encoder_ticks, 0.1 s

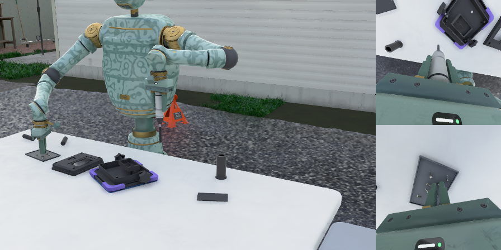R joints 46 34 -68 76 79 -89 -51, 466 -242 33, 1 -1 -100, 89 45 0, 7. L joints 55 75 -53 128 120 -116 87, 346 340 288, 0 0 -100, 0 -100 0, 34. Torso joints 409. Base. Camera 1780 1327 742, -82 -49 -29, -51 86 -1
2576,2437,1279,2917,2950,1037,1468,7,2672,2904,1444,3501,3417,730,3042,34,409,0,0,2048

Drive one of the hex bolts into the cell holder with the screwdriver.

2574,2431,1284,2879,2945,1060,1430,9,2673,2905,1444,3502,3419,728,3043,0,409,0,0,2048
